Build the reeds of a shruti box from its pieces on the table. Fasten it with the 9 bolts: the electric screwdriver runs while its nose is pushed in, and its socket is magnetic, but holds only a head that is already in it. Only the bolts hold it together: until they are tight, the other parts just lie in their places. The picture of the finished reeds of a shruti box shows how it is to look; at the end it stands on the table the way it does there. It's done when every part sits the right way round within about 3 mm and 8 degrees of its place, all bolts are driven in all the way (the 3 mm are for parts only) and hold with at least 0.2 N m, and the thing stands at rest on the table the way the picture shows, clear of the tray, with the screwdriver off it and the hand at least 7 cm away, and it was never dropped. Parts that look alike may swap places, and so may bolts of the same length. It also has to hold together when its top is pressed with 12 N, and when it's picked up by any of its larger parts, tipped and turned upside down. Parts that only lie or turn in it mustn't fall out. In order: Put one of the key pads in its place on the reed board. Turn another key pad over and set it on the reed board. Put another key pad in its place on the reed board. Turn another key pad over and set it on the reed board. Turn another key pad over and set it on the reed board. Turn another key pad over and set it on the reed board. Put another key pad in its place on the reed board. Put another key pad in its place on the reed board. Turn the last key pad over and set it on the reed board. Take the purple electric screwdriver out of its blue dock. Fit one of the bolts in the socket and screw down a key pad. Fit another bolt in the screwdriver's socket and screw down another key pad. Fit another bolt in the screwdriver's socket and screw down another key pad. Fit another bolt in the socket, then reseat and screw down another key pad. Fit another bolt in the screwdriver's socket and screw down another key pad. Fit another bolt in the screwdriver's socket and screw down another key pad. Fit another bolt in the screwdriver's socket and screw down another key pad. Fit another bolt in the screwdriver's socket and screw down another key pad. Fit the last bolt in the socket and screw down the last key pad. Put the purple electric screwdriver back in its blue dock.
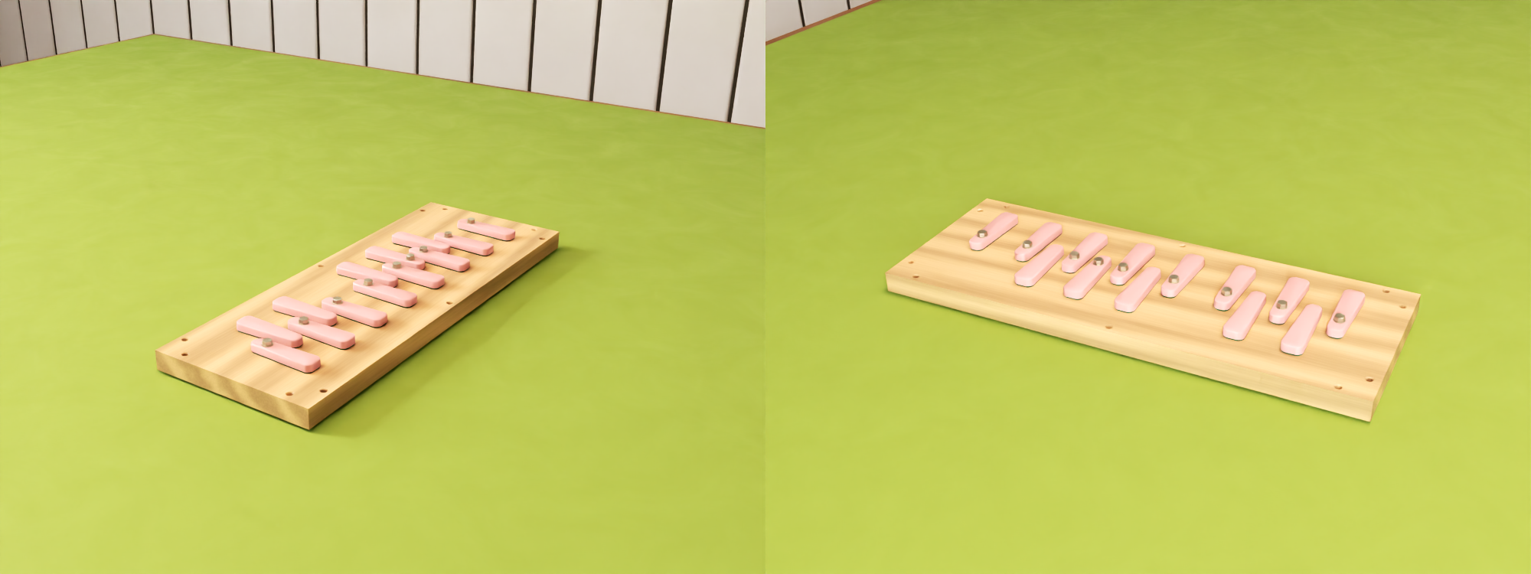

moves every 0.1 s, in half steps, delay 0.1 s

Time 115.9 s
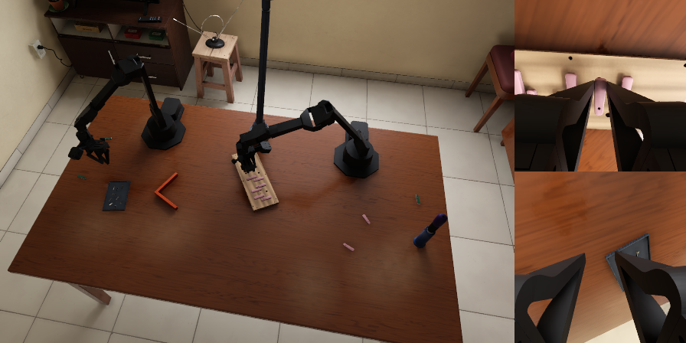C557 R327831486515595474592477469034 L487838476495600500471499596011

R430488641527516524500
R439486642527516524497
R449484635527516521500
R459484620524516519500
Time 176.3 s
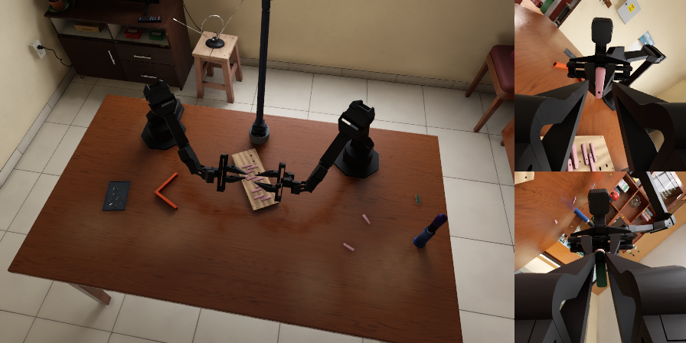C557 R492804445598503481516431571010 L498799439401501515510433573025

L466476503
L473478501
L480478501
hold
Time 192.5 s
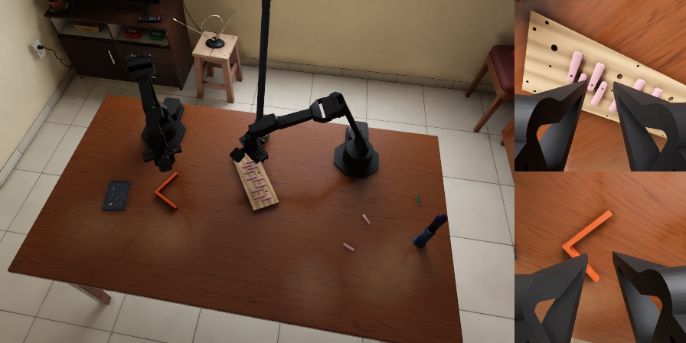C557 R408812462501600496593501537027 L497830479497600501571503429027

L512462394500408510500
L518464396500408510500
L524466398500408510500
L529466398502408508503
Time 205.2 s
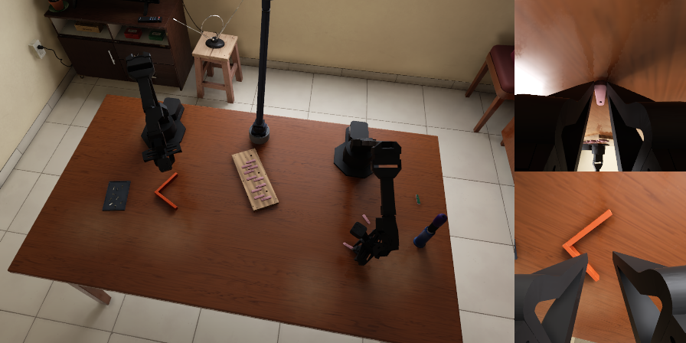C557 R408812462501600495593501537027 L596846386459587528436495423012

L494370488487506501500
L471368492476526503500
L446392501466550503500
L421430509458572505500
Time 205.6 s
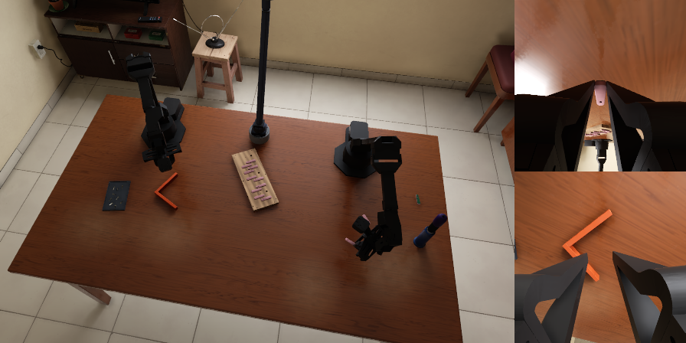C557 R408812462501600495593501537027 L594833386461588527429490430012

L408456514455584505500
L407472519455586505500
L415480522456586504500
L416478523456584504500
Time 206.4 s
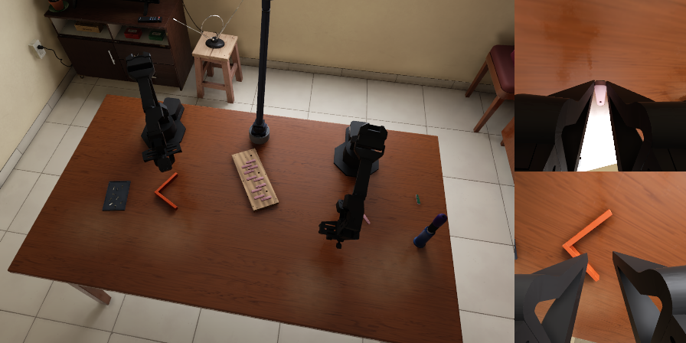C557 R408812462501600495593501537027 L568833394478596518407474525012

L422474532461588507500
L424476533462588506500
L425476536462588506500
L423474537463588504500
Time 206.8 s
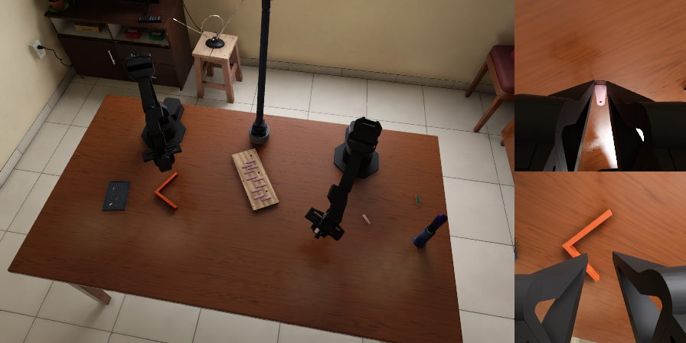C557 R408812462501600495593501537027 L556834400483598511432480570012

L423474542465588505500
L423472542465588505500
L425472546465588505500
L427470547465588505500
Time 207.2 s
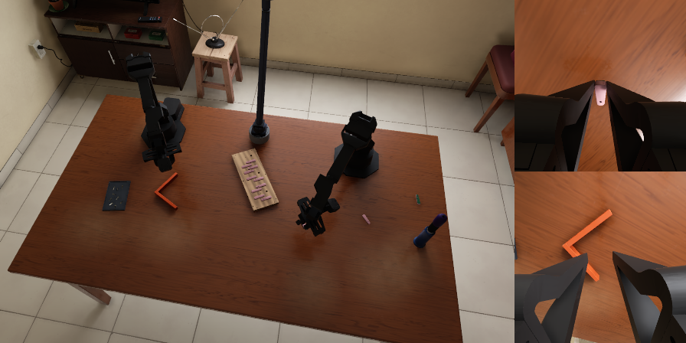C557 R408812462501600495593501537027 L545834407486599503475493596012

L429470551465588505500
L430468552468590505500
L435468552468588505500
L437466553468588505500
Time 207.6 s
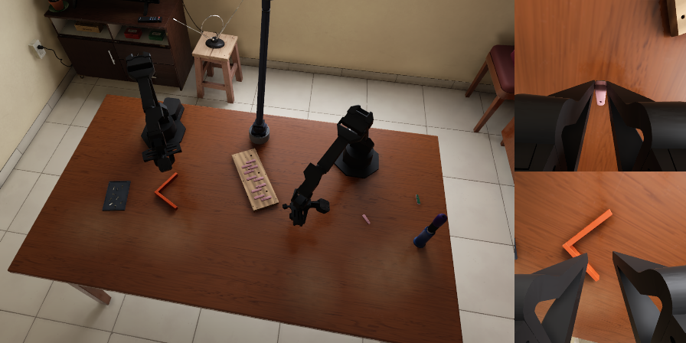C557 R408812462501600495593501537027 L535834415485599496525508597012

L437466556466588503500
L438466559466588503500
L437466563466588503500
L437466566466588503500
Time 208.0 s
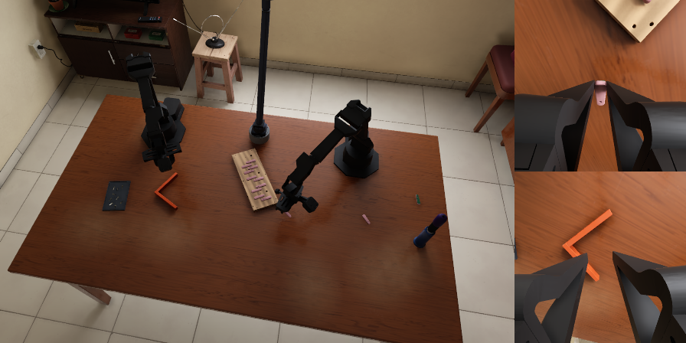C557 R408812462501600495593501537027 L526833425482598489567520571012

L437466566466588503500
L441466568466588503500
L445464569466588503500
L447464573466588503500
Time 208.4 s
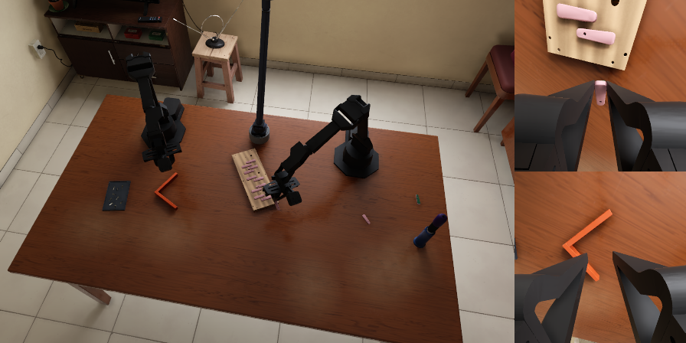C557 R408812462501600495593501537027 L517832436477596484593527526012

L451464575465588505500
L453466579465588505500
L453466582465588505500
L455464583465586505500
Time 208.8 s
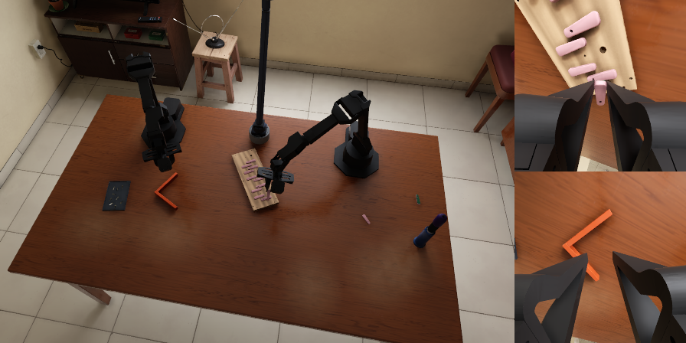C557 R408812462501600495593501537027 L510831448469593481593526474012

L458462585464586507500
L462462588462586506500
L466462588461586507500
L467464591463584508500
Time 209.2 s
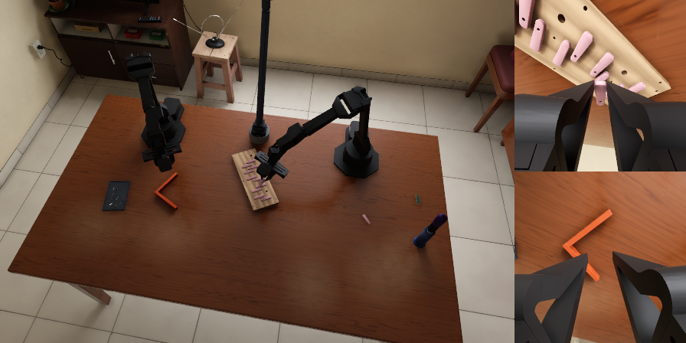C557 R408812462501600495593501537027 L505830462460590481569516429012

L469466591463582508500
L474490580468568507500
L481520562477552506500
L487534540488530504500
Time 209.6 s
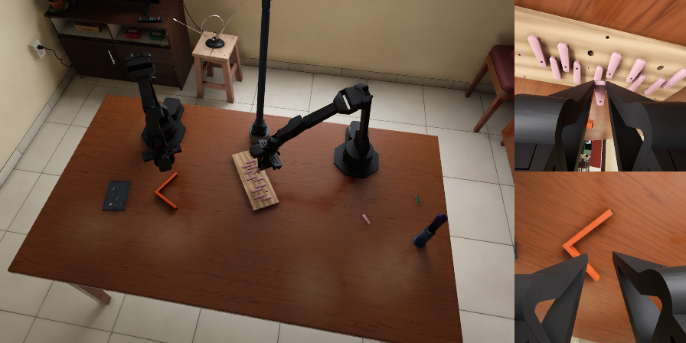C557 R408812462501600495593501537027 L501830475452586484536502407012

L495538518
L497530508
L498518503
L496508502
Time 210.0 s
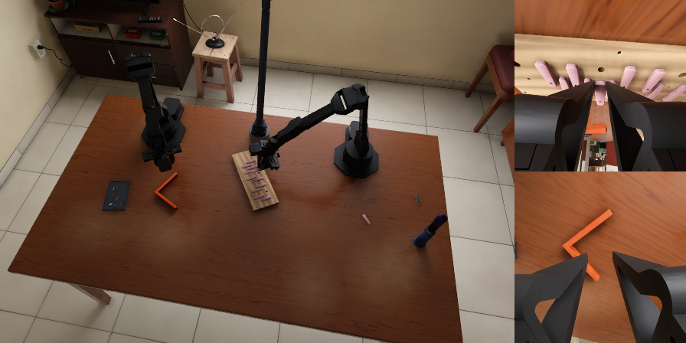C557 R408812462501600495593501537027 L501836477451586485530500405012

hold
hold
hold
hold
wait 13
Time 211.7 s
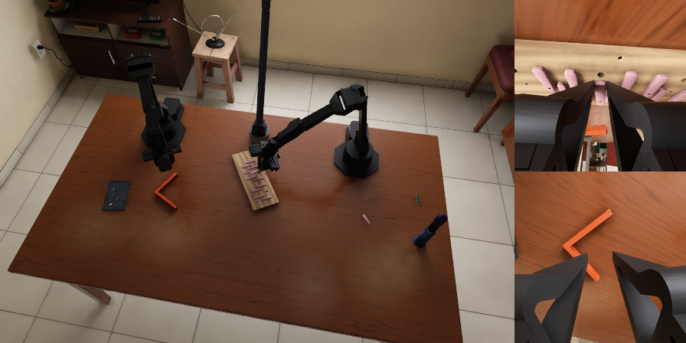C557 R408812462501600495593501537027 L501837477451586485530500404012

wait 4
L493492500501502503500
L489494498500506500500
L489496495500508500500
L487496494501508498500
L487492491500506500500
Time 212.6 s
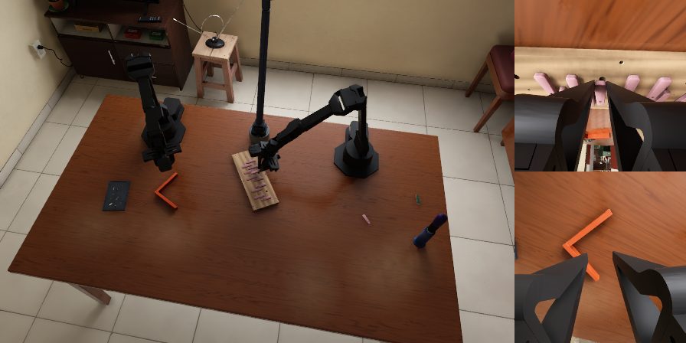C557 R408812462501600495593501537027 L502839477453587487525499403012

L487490494
L488488496501502503500
L488486496
hold
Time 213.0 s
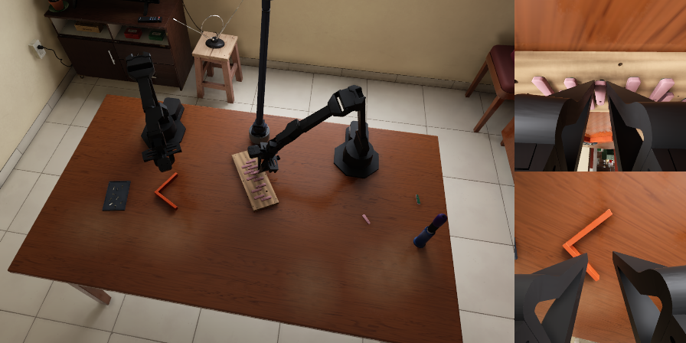C557 R408812462501600495593501537027 L501840477454588488523499403012

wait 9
L488484492
L488486492
L490488490
L491490489
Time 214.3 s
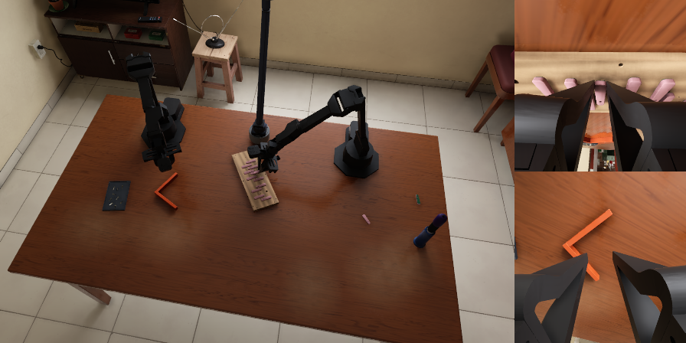C557 R408812462501600495593501537027 L502840477454588489524500403012

L490490490
L490490490
L488492492
hold
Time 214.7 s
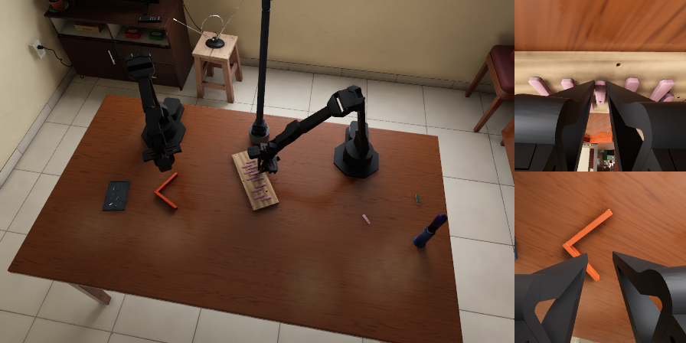C557 R408812462501600495593501537027 L501841476454588489523500403012

hold
hold
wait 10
L487486494499500504514
L487486494499500504512
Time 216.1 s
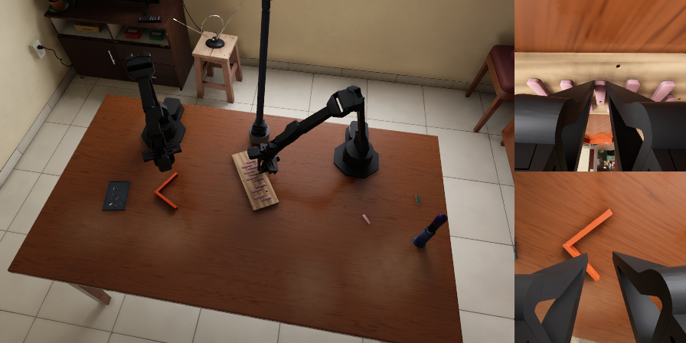C557 R408812462501600495593501537027 L501841476454588489523500403018

hold
hold
hold
hold
hold
hold
hold
L490486493
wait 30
L489484495
L487466494498500506500
L487440494499500509500
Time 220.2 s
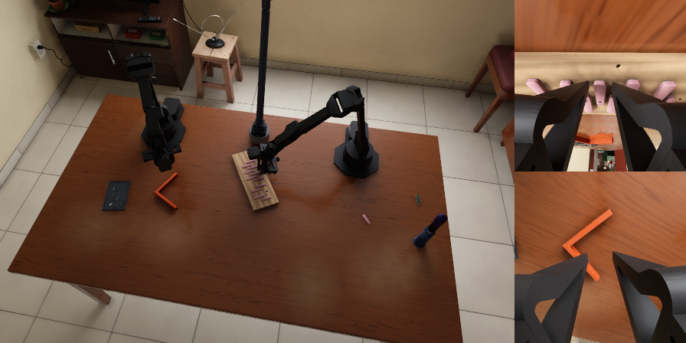C557 R408812462501600495593501537027 L501841476454588489523500403024

L489408485499498509500
L496378471499492509504
L517390436501480506500
L546426401504466501500
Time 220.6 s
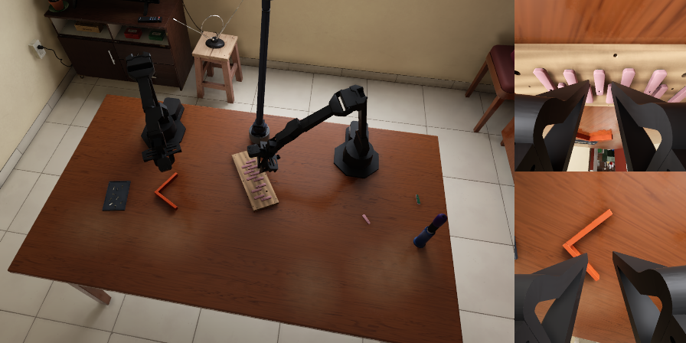C557 R408812462501600495593501537027 L502833474455589488525500403028

L567458374507456497500
L580474363507450497500
L589482367508450496500
L595482376508450496500
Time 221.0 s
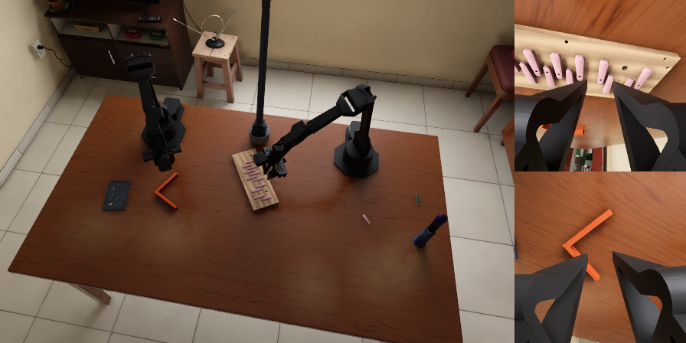C557 R408812462501600495593501537027 L513829456462591482546502411028

L602482383509450497500
L609478388509448497500
L615478397508448498500
L622480404509446497505
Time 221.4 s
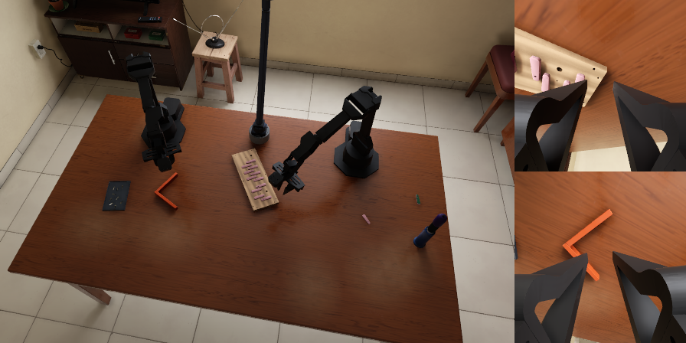C557 R408812462501600495593501537027 L529829438473594479568504427028

L627482415509446497500
L630484424509444497500
L635486435509444497500
L639488445511444498500
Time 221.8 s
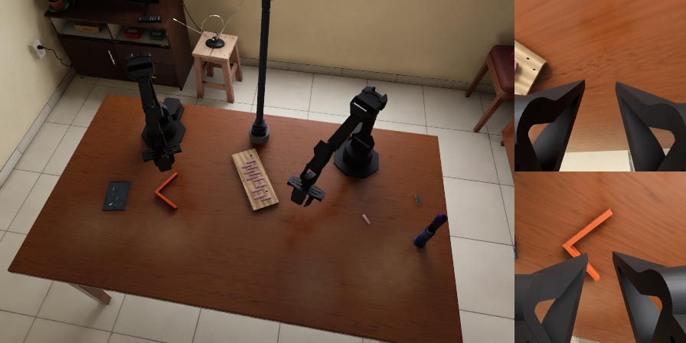C557 R408812462501600495593501537027 L549830424483596479587505451033

L647488456510442500500
L651486463510440500500
L653486474512440501500
L652486483513438499500
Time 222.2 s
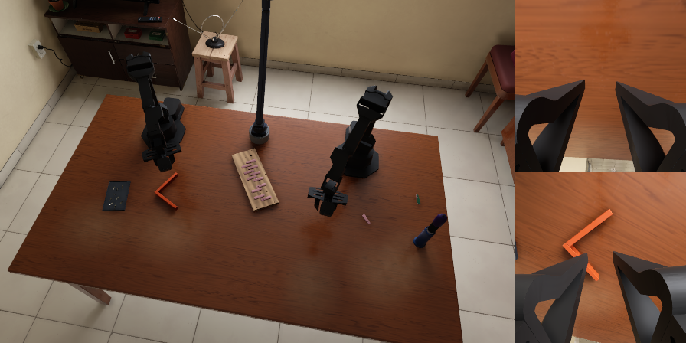C557 R408812462501600495593501537027 L573830418492598483598505480033

L650486497513438499500
L645484508512438501500
L631484515511444502500
L610486517511450502500
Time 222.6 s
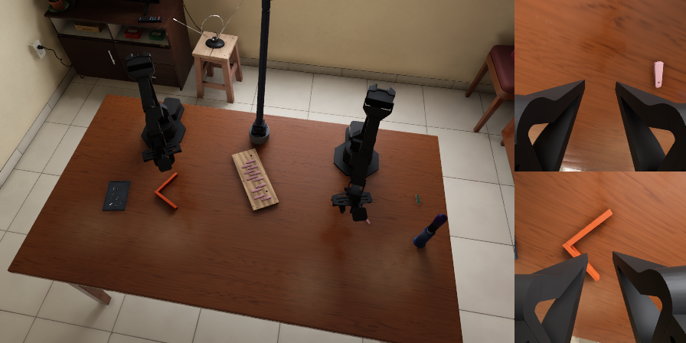C557 R408812462501600495593501537027 L597830417498599490599504514033

L584488516506460502500
L560488515503470502504
L539488510501480503500
L525488505499486502500
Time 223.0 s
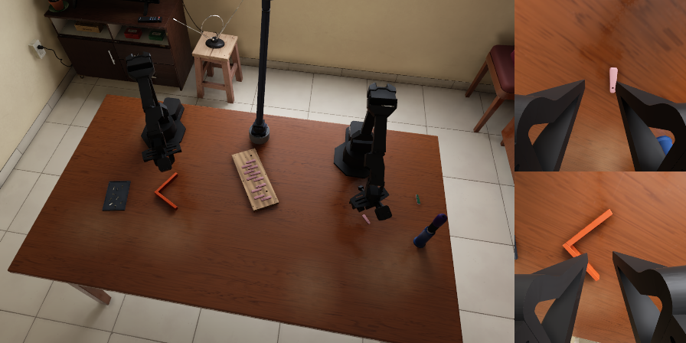C557 R408812462501600495593501537027 L610830420499600495594503535037

L514488500497492501497
hold
L504488498
hold
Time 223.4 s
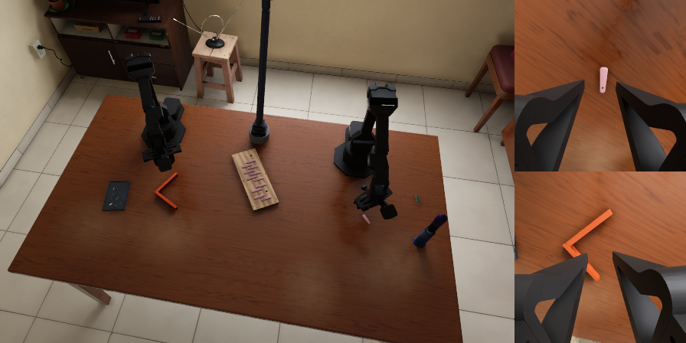C557 R408812462501600495593501537027 L612830421498600496592503538034

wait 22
L502488497496498499503
L505504496497498501500
L506522495498500499493
L509548494500500500500
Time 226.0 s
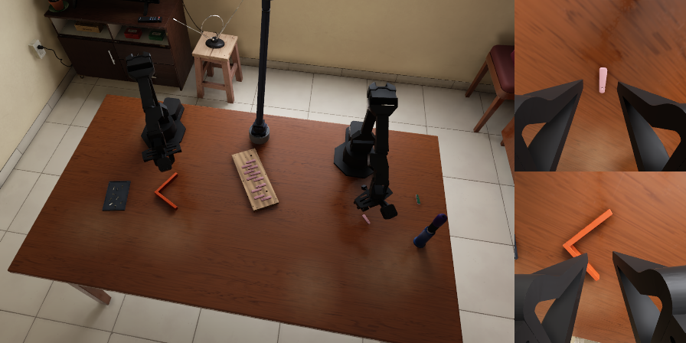C557 R408812462501600495593501537027 L613831421499600496592503538036

L510566492501500498495
L512564494500498500500
L511552495
L508534498
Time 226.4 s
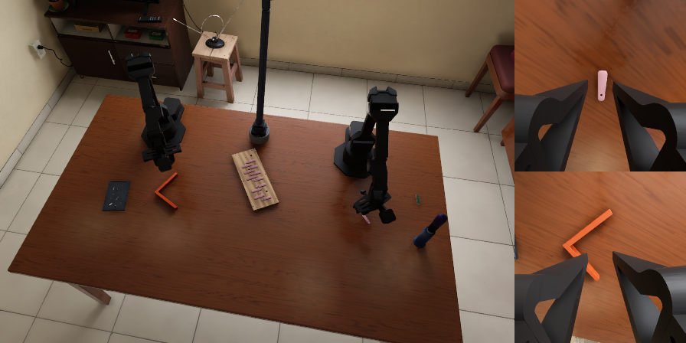C557 R408812462501600495593501537027 L614840420499600497592502538026

L507520497
L504510498
L504504498
hold
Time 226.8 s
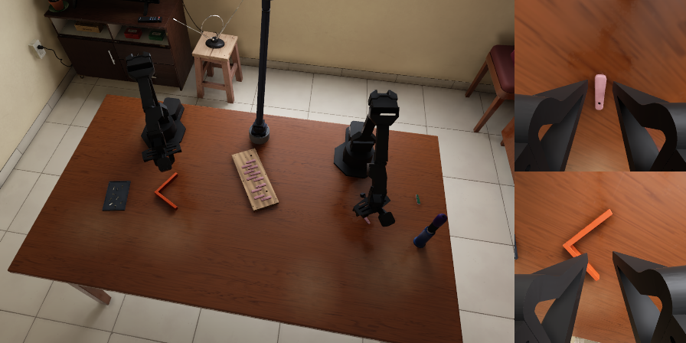C557 R408812462501600495593501537027 L614844420499600497592502539026

hold
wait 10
L501504498
L500508500
L498512499
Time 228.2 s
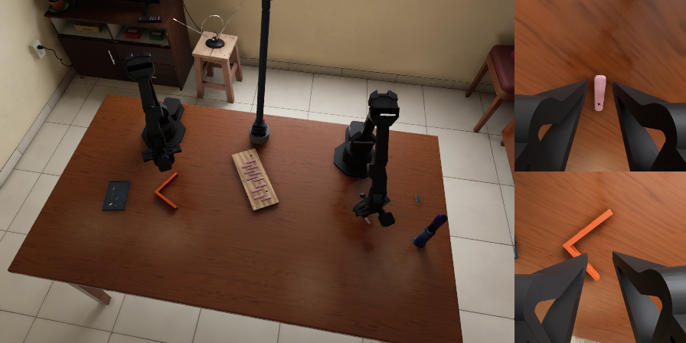C557 R408812462501600495593501537027 L614845420499600497592502539026

L498512499
hold
hold
hold
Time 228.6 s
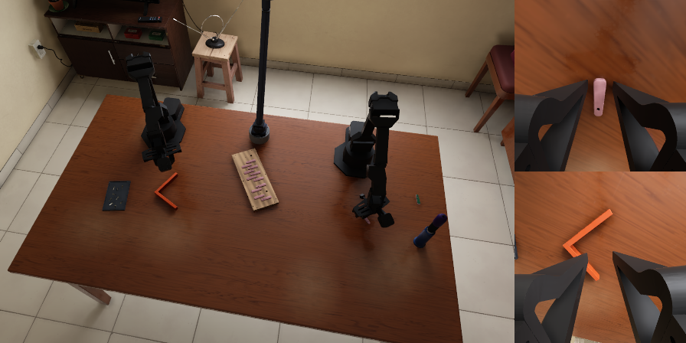C557 R408812462501600495593501537027 L614847420499600497592502539026

hold
hold
L497498498500500500473
hold
hold
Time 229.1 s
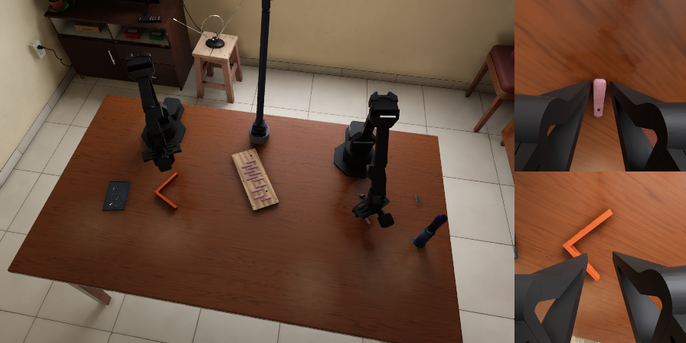C557 R408812462501600495593501537027 L614847420499600497592502539012

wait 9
L499490494497500501500
L500470490496500499500
L499442484493500500500
L496406481
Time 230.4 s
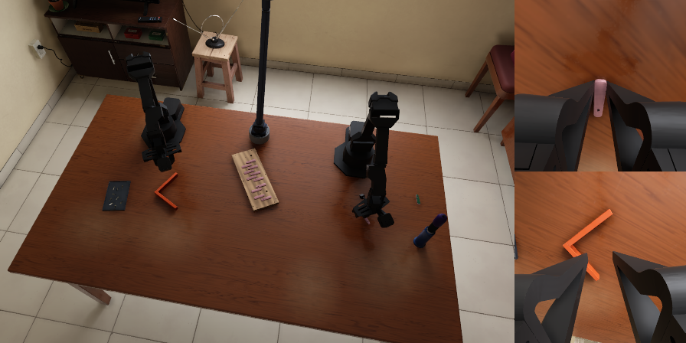C557 R408812462501600495593501537027 L614846421499600498592502539012

L479388474490508500500
L444396469494522501500
L406418464497536501500
L371440462497546501500
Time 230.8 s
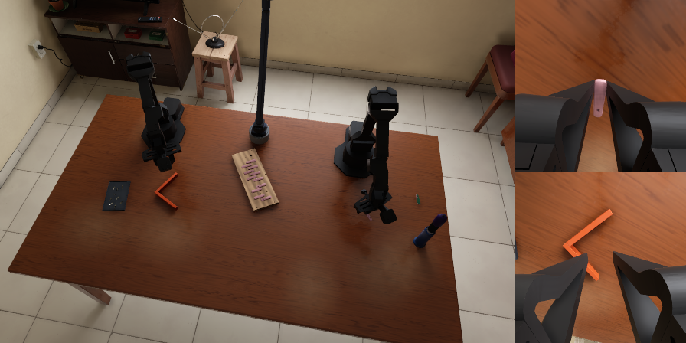C557 R408812462501600495593501537027 L611833418499600497594502534012

L354458465494550501500
L347470472496552502500
L345474481496552502500
L345474493496550502500
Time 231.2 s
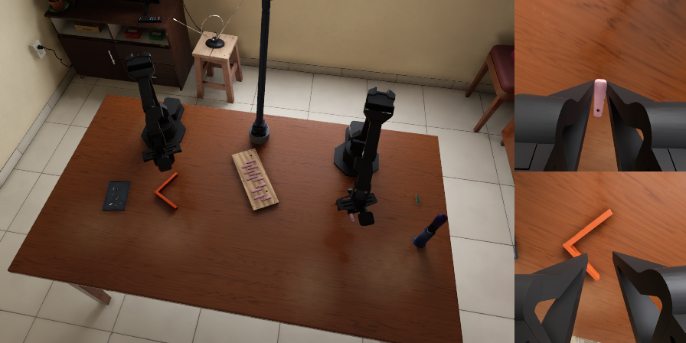C557 R408812462501600495593501537027 L589828414498600498600502508012

L344476504496548502500
L344478519496548502500
L346482533496546502500
L348484544496546502500
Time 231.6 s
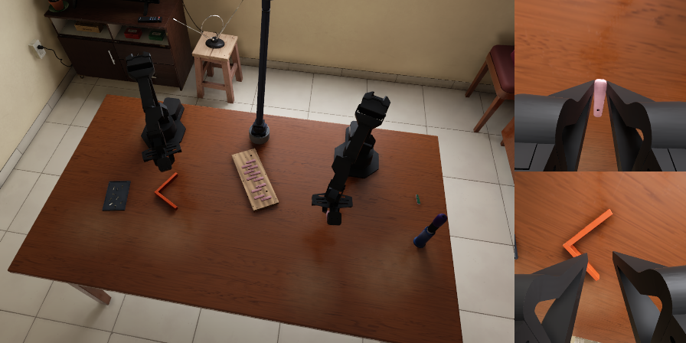C557 R408812462501600495593501537027 L565826416497600498598502482012

L354486553496546502500
L359484561496546502500
L366484568496544502500
L370484576497544505500
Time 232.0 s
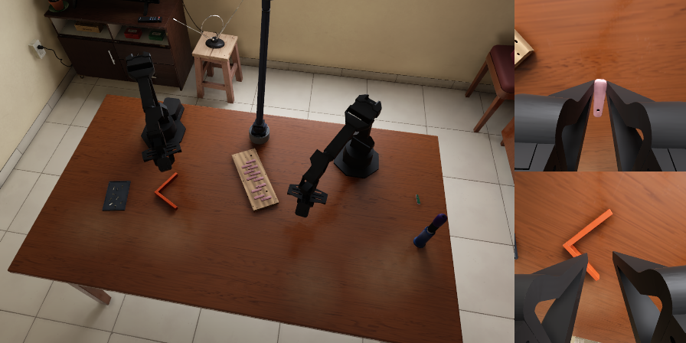C557 R408812462501600495593501537027 L543826426497600499591502459012

L375486584497542505500
L378486593497542505500
L382488601498542503500
L386488609498542503500
